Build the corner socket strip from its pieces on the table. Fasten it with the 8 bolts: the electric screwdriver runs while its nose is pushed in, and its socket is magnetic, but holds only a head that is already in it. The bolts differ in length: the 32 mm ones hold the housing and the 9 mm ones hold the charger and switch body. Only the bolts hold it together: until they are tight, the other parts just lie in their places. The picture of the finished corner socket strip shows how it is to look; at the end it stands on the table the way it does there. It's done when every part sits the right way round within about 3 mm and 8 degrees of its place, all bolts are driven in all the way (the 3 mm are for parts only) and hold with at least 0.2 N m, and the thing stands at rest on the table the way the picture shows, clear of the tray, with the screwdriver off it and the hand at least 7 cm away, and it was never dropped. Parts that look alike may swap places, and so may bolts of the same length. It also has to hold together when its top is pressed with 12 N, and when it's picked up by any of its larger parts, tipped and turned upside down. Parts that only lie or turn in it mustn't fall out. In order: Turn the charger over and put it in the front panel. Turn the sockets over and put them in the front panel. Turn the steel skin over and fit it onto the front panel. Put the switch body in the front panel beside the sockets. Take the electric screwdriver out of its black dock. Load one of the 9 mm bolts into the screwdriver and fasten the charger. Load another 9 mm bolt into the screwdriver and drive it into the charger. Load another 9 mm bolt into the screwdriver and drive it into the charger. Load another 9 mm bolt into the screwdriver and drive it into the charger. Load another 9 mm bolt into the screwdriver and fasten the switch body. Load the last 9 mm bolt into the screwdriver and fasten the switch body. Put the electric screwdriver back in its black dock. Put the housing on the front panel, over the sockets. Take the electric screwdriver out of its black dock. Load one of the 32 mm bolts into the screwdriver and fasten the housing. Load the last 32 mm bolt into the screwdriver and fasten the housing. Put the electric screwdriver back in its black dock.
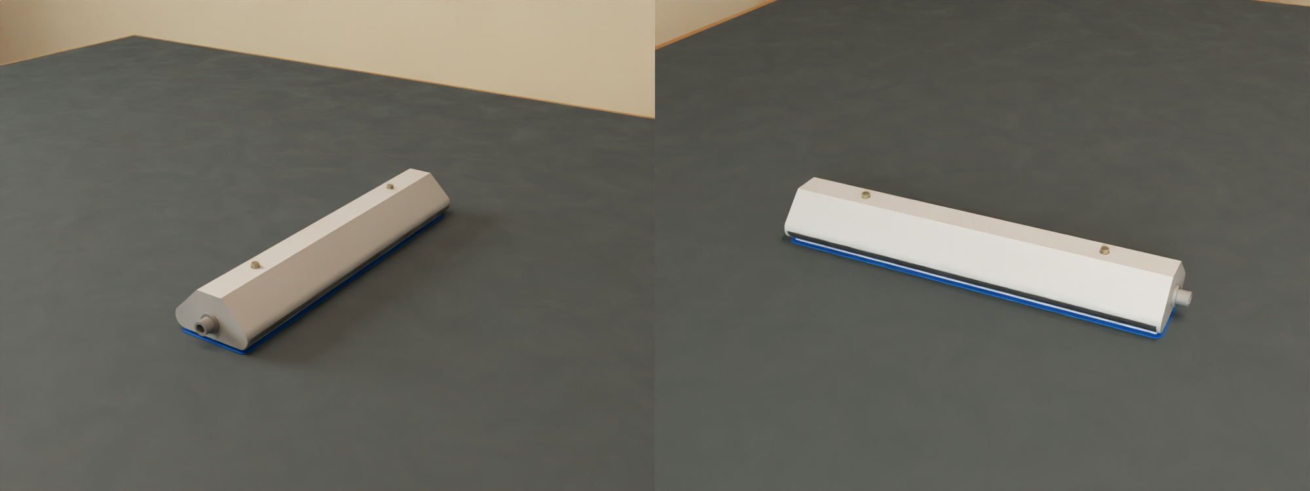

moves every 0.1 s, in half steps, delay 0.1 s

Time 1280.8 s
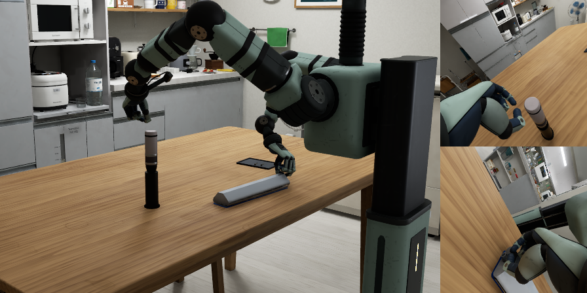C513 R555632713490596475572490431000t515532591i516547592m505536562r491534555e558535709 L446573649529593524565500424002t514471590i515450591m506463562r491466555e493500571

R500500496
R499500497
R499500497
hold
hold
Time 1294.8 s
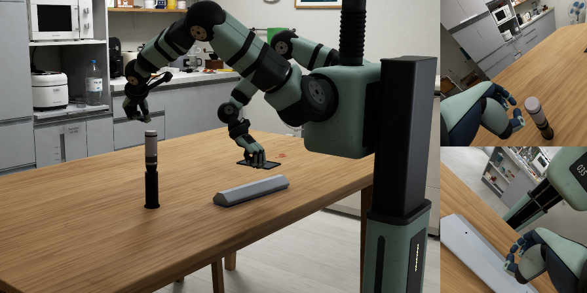C513 R529618686506600507571501430000t515532591i516548592m505536562r491534555e551519686 L446573649529593524565500424002t514471590i515450591m506463562r491466555e493500571

hold
hold
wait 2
B505506500
B515516500
B525527500
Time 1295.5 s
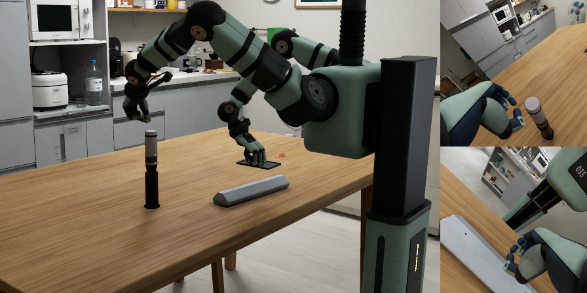C513 R530617686506600507571501430000t515532591i516548592m505536562r491534555e550518686 L446573649529593524565500424002t514471590i515450591m506463562r491466555e492500571

B533536500
B538542500
R497500496 B540544500
B538542500
B533536500
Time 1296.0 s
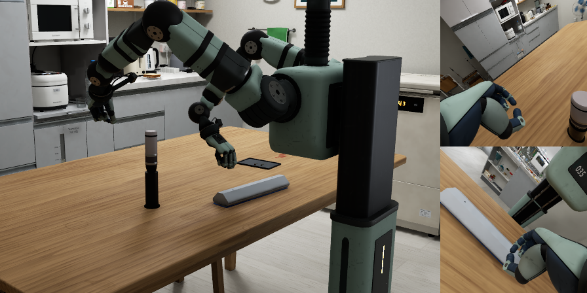C513 R503617682506600507571500430000t515532591i516548592m505536562r491534555e525518682 L419574646529593524565499424002t514471590i515450591m506463562r491466555e467500567

B525528500
B515517500
hold
hold
hold
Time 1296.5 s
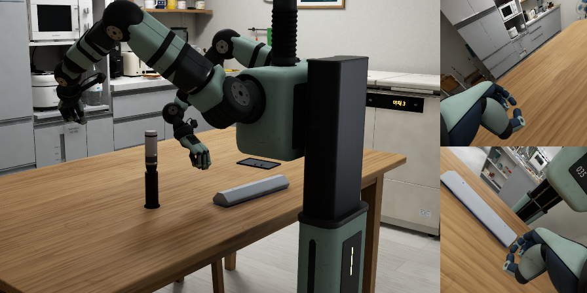C513 R486617680506600507571500430000t515532591i516548592m505536562r491534555e508518679 L402574643529593524565500424002t514471590i515450591m506463562r491466555e451499564

hold
hold
hold
hold
hold
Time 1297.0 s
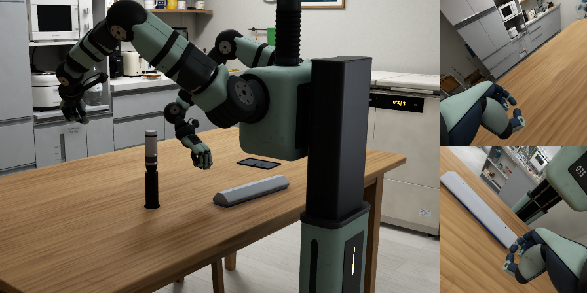C513 R487617680506600507571501430000t515532591i516548592m505536562r491534555e509518680 L403574643529593524565500424002t514471590i515450591m506463562r491466555e451500564

hold
hold
hold
hold
Rt500496504i499505505m500500504r500500501
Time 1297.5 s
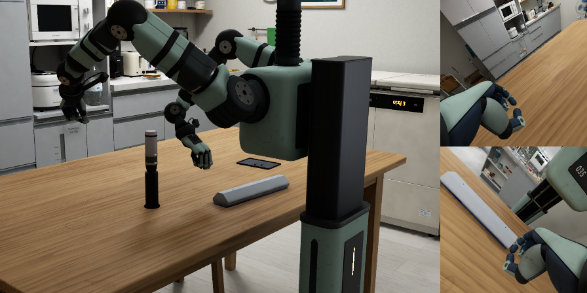C513 R487617680506600507571501430000t515532591i516548592m505536562r491534555e509518680 L403574643529593524565500424002t514471590i515450591m506463562r491466555e451500564

Rt499484512i498519513m499504519r500498513
Rt500471514i500533513m498523537r499509534
Rt499465509i502534506m498542537r498542545
Rt499472502i504522500m499549523r498556533
Rt498484498i503510498m500528507r499547513
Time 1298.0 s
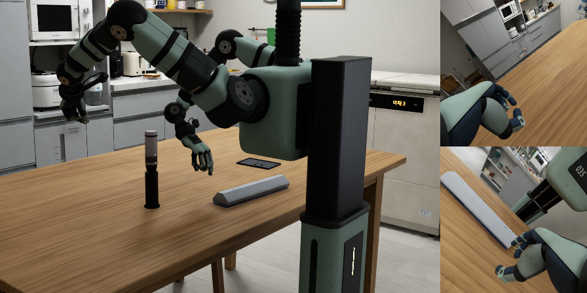C513 R487617680506600507571501430049t514505605i515579606m503555598r490542590e509518680 L403573643529593524565500424002t514471590i515450591m506463562r491466555e451500564

Rm500517500r500520500
Rr500508498
hold
hold
hold
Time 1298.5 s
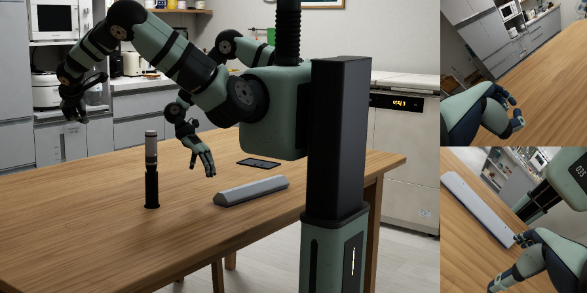C513 R487617680506600507571501430081t513490603i518589604m503589605r489589602e509518680 L403574643529593524565500424002t514471590i515450591m506463562r491466555e451500564

hold
R503494499
R500482500500502500500
R498472499504508497500
R497478498506518494500
R497486498508528491500
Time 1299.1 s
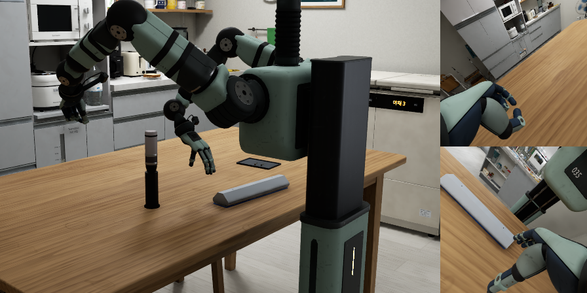C513 R486614680507599508569501428081t513489603i518589604m503590605r489590602e510516680 L403574643529593524565500424002t514471590i515450591m506463562r491466555e451500564

R497490498510534487500
R496492500508534486500
R496492500508534486500
R495492502508534486500
R493490501506534485500
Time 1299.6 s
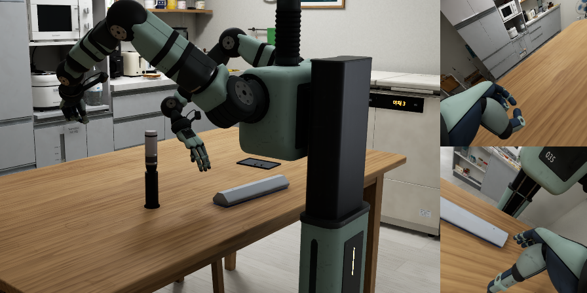C513 R485611679519597511549500413081t513489603i518589604m503590605r489590602e512517687 L403574643529593524565500424002t514471590i515450591m506463562r491466555e451500564

R494492499504536484500
R496494500504536484500
R496494500503534483500
R493492501502534485500
R493494501502534485500
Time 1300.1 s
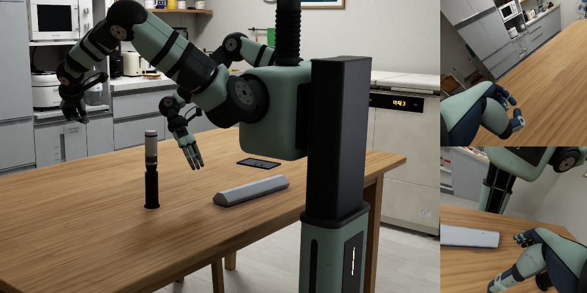C513 R483609679539592507516500401081t513489603i518589604m503590605r489590602e514521695 L403574643529593524565500424002t514471590i515450591m506463562r491466555e451500564

R493494501500534484500
R495494502498534483500
R494494503498534483500
R494494503497534485500
R494494503496534486500
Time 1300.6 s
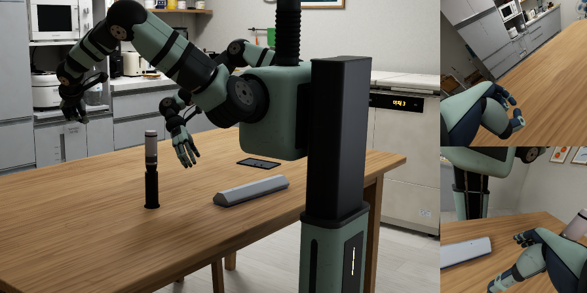C513 R481607679552585492484500401081t513489603i518589604m503590605r489590602e518527703 L403574643529593524565500424002t514471590i515450591m506463562r491466555e451500564

R494494503494534485500
R495494502493536484500
R495496502493536484500
R496496503492534486500
R496496503491534488500
